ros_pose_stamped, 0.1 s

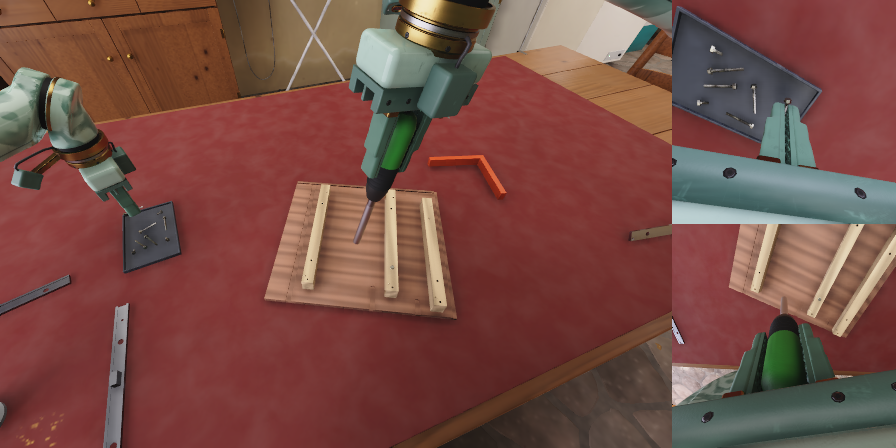R 466 -100 1007, -1 19 -98, 34 -92 -18, 30. L 648 331 800, 0 0 -100, 82 57 0, 2. Base. Head -8 50. Camera 216 -10 1210, 64 -9 -77, -13 -99 0
right_pose: {position: {x: 0.4660, y: -0.1003, z: 1.0070}, orientation: {x: -0.980, y: -0.175, z: -0.010, w: 0.093}}
right_gripper: {position: 0.0299}
left_pose: {position: {x: 0.6479, y: 0.3311, z: 0.8001}, orientation: {x: -0.463, y: -0.887, z: 0.000, w: 0.002}}
left_gripper: {position: 0.0019}
base: {forward: 0.0000, left: 0.0000, turn_left: 0.000}
head: {pan: -0.133, tilt: 0.874}

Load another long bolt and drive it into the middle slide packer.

right_pose: {position: {x: 0.4749, y: -0.0660, z: 1.0150}, orientation: {x: -0.978, y: -0.088, z: -0.012, w: 0.191}}
right_gripper: {position: 0.0203}
left_pose: {position: {x: 0.6438, y: 0.3266, z: 0.8279}, orientation: {x: -0.501, y: -0.865, z: 0.008, w: -0.001}}
left_gripper: {position: 0.0000}
head: {pan: -0.131, tilt: 0.874}
